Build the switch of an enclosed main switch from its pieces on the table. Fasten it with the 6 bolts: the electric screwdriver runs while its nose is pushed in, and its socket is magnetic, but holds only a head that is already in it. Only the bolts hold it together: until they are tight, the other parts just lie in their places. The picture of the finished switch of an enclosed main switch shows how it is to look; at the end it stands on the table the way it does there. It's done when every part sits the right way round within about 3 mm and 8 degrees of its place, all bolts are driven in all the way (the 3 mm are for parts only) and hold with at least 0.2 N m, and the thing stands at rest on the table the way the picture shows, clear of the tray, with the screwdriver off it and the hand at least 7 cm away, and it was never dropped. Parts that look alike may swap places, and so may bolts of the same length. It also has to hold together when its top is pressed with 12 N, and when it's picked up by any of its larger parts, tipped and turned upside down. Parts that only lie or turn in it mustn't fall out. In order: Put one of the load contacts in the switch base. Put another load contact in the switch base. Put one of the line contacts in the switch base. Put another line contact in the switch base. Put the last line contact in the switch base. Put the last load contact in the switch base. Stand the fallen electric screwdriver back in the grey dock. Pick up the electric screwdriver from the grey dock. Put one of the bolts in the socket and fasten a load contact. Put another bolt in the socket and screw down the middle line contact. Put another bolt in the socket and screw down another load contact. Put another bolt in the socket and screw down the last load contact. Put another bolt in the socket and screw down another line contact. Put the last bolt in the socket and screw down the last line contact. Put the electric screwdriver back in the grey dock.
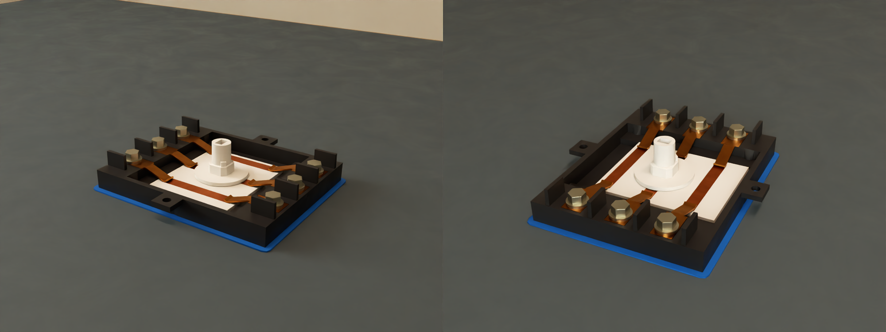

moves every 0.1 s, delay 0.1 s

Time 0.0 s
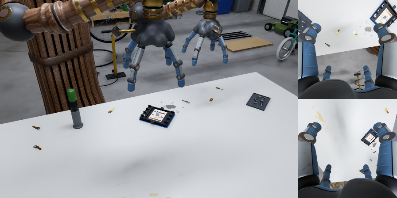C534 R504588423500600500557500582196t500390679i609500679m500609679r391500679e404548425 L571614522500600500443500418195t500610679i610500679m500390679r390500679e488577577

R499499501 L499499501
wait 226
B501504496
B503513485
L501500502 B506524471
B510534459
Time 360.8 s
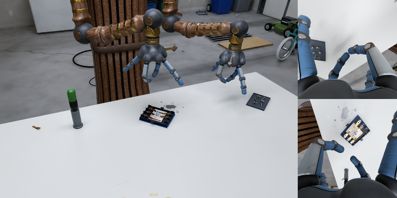C534 R506634495500600500456500410034t500473663i646500658m500527663r354500658e418595542 L608652523500600500406500465015t500522675i637500665m500487673r362500665e534596596

Re488496478 Li506500495m500492503r495500496
Re488495477 Lt500501501r497500497
Re488495476 Lt500501500r497500497
Re489494476
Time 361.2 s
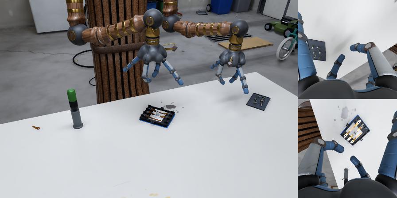C534 R506634495499600500456499410034t500473663i646500658m500527663r354500658e413593533 L608652523500600500406500465032t500526679i645500658m500474679r356500660e534596596

Re489493475 Lt500501500
R499499501e490492475
Re490491475
Re491490475
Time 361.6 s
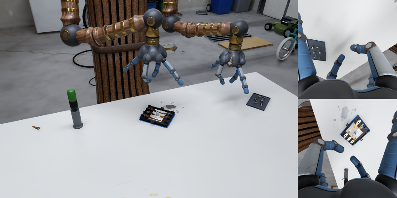C534 R506634495499600500456499410034t500473663i646500658m500527663r354500658e408590522 L608652523500600500406500465034t500527679i646500657m500474679r355500658e534596596

Re492490475
Re492489475
Re493488474
Re493487474
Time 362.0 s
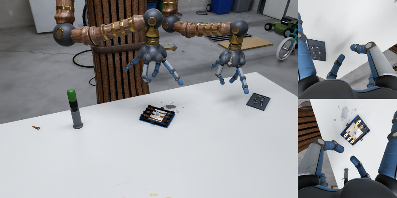C534 R506634495500600500456499410034t500473663i646500658m500527663r354500658e405585511 L608652523500600500406500465034t500527679i646500657m500474679r355500658e534596596

Re494486475
Re495485475
Re496485475
Re496484475
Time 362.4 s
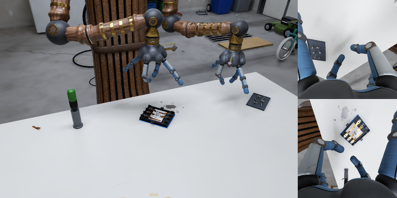C534 R506634495500600499456499410034t500473663i646500658m500527663r354500658e403578499 L608652523500600500406500465034t500527679i646500657m500474679r355500658e534596596

Re497483475
Re498482476
Re499481476
Re500480476
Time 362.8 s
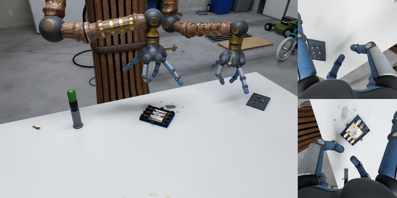C534 R506634495500600500456499410034t500473663i646500658m500527663r354500658e402570489 L608652523500600500406500465034t500527679i646500657m500474679r355500658e534596596

Re501480477
Re502479477
Re502478478
R497498500m500499499e501479480
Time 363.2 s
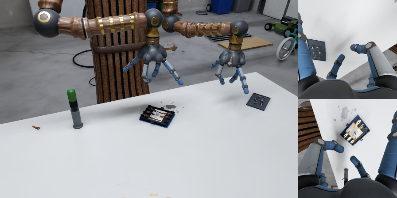C534 R506634495500600500456499410034t500473663i646500658m500527663r354500658e403561478 L608652523500600500406500465034t500527679i646500657m500474679r355500658e534596596

R486491499t500501500e489483486
R474484496t500500501
R462487493501499500500t500502499i498500502m500497498r502500501
R454495491t500504498i493500506m500494497r506500505e454486501
